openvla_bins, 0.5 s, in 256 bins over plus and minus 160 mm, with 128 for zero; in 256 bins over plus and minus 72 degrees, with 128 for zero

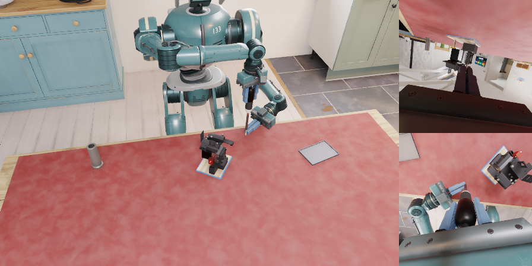R 200 -141 1274, 2 74 67, -87 34 -36, 34. L 212 -11 1401, -74 61 -29, 64 51 -57, 3. Base. Camera 1029, -1 -74 -68

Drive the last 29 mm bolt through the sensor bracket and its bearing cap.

128 130 129 128 128 128 0 127 129 128 115 117 140 13 128 128 128
